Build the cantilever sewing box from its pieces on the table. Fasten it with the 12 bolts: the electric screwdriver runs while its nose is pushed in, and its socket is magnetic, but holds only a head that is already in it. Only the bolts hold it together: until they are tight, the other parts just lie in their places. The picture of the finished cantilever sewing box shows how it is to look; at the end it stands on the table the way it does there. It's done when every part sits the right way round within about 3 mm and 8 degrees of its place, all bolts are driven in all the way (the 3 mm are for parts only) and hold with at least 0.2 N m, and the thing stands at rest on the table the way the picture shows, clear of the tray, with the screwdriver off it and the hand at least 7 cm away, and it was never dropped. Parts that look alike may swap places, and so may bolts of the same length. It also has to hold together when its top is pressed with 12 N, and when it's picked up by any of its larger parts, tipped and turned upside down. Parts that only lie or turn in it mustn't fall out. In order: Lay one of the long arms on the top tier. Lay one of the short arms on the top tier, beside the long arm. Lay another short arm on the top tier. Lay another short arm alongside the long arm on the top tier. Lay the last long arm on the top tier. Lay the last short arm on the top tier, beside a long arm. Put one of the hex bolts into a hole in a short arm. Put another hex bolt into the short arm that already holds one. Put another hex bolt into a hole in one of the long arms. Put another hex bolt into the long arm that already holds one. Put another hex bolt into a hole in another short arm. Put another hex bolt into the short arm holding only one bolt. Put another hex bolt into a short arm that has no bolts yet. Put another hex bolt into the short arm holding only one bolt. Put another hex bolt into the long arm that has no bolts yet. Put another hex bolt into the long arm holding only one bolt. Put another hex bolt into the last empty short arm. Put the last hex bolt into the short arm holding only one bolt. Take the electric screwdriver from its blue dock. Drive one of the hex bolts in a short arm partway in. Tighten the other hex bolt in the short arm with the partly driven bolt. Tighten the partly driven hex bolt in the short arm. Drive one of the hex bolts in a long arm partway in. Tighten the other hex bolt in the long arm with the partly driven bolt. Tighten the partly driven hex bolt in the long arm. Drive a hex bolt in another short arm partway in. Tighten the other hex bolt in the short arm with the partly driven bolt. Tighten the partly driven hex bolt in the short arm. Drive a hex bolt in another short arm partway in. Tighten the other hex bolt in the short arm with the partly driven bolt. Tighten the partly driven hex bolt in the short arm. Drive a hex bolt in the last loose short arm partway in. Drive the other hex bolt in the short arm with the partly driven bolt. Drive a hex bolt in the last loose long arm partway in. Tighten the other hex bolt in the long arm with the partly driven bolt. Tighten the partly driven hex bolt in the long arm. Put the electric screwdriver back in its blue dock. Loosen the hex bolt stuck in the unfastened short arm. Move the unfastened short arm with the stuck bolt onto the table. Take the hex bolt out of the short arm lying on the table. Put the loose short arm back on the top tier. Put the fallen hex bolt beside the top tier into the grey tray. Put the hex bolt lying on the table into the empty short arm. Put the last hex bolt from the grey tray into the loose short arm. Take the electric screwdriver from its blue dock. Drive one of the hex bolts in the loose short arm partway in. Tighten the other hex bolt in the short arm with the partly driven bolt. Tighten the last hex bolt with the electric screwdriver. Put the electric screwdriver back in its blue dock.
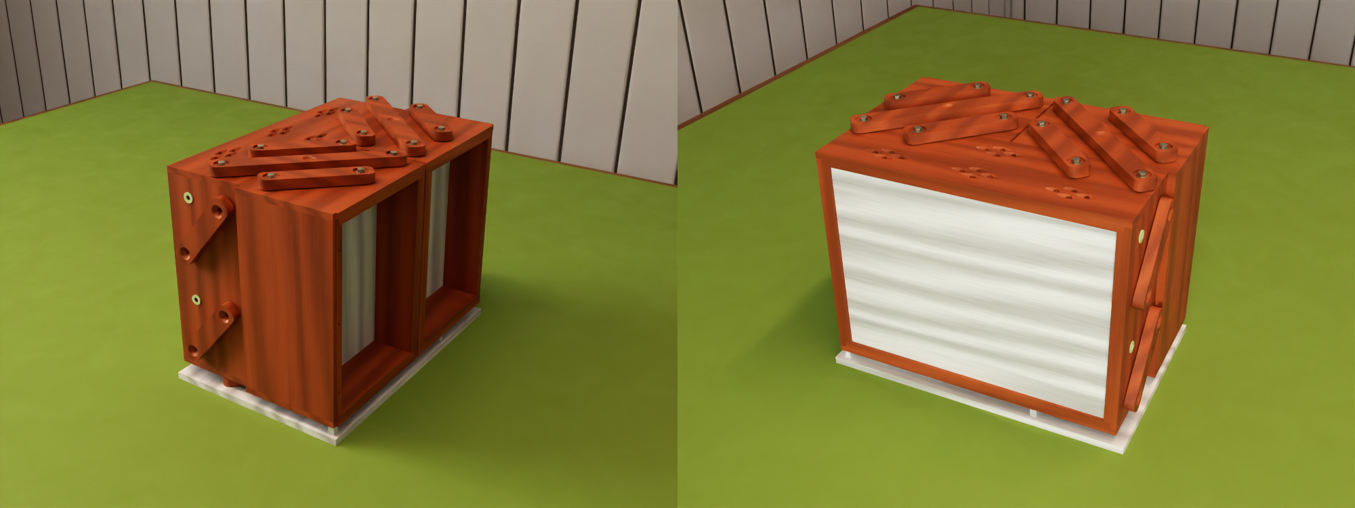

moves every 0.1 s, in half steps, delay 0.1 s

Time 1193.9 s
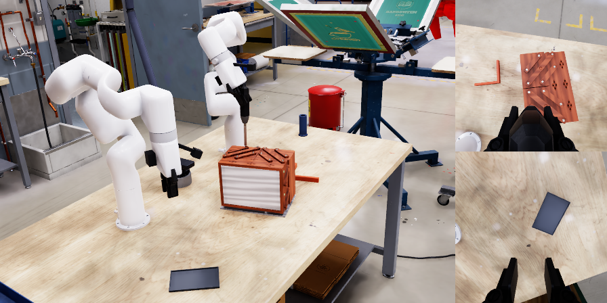C523 R446659557500600499544499410034e369591631 L505630674545586477454500411032e485593794

hold
hold
hold
hold
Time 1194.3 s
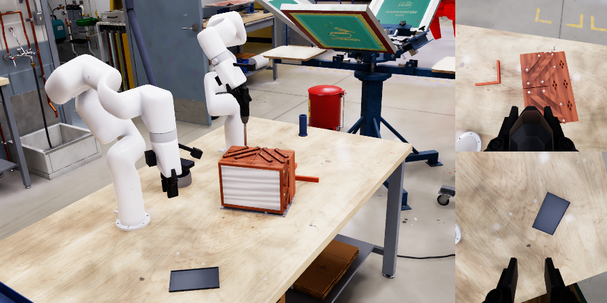C523 R446659557500600499544499410034e369591631 L505630674545586478454501411032e485593794

Le508500501
hold
hold
hold
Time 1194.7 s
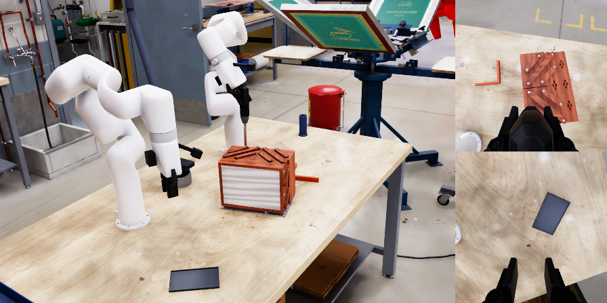C523 R446659557500600499544499410034e369591631 L505630674545586478454501411032e486592794

hold
L502502500
hold
hold
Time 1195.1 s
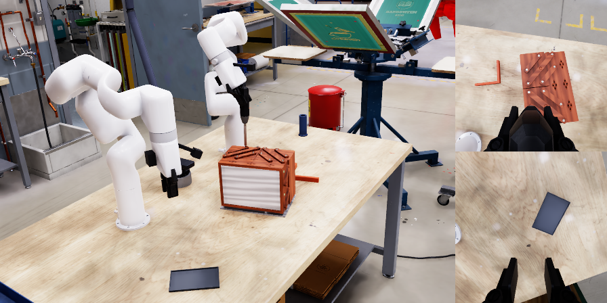C523 R446659557500600499544499410034e369591631 L505630674545586478454501411032e486592794

hold
hold
hold
hold
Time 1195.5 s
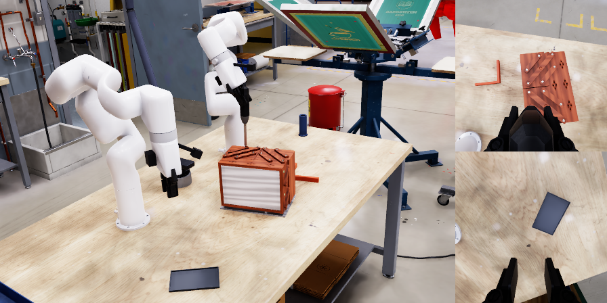C523 R446659557500600499544499410034e369591631 L505630674545587478454501411032e486592794

L502500502
hold
L500500500
hold
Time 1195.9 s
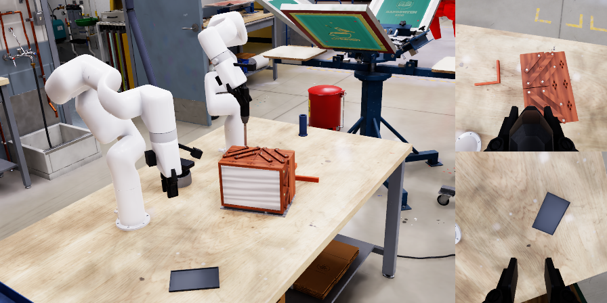C523 R446659557500600499544499410034e369591631 L505630674545587477454500411032e486593794

hold
hold
hold
L500496500
